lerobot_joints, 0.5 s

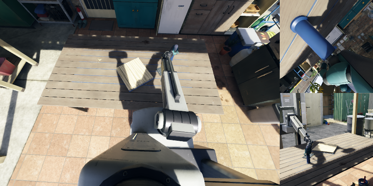R joints 4 67 172 -106 -40 19, 791 -221 138, 18 -98 -2, 97 19 -18, 0, tips 35 63 103, 19 31 73, 5 29 74, -8 25 71, -20 28 71. Torso joints 690. Base. Camera 11 172 884, 36 1 -93, 3 -100 0
{"j1.pos": 4.3, "j2.pos": 67.3, "j3.pos": 172.3, "j4.pos": -106.4, "j5.pos": -40.2, "j6.pos": 19.0, "grip.pos": 0, "thumb_x.pos": 35.5, "thumb_y.pos": 62.9, "thumb_z.pos": 102.8, "index_x.pos": 18.9, "index_y.pos": 31.1, "index_z.pos": 73.1, "middle_x.pos": 5.2, "middle_y.pos": 29.1, "middle_z.pos": 74.0, "ring_x.pos": -8.1, "ring_y.pos": 25.1, "ring_z.pos": 70.7, "little_x.pos": -20.1, "little_y.pos": 28.2, "little_z.pos": 71.0, "t1.pos": 690.0, "forward.pos": 0.0, "left.pos": 0.0, "turn_left.pos": 0.0}

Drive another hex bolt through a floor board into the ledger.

{"j1.pos": 4.4, "j2.pos": 73.7, "j3.pos": 146.2, "j4.pos": -98.7, "j5.pos": -38.2, "j6.pos": 9.0, "grip.pos": 0, "thumb_x.pos": 34.2, "thumb_y.pos": 65.6, "thumb_z.pos": 101.3, "index_x.pos": 19.9, "index_y.pos": 29.1, "index_z.pos": 63.1, "middle_x.pos": 5.2, "middle_y.pos": 29.1, "middle_z.pos": 73.8, "ring_x.pos": -8.1, "ring_y.pos": 28.1, "ring_z.pos": 53.6, "little_x.pos": -17.2, "little_y.pos": 28.2, "little_z.pos": 46.5, "t1.pos": 690.3, "forward.pos": 0.0, "left.pos": 0.0, "turn_left.pos": 0.0}
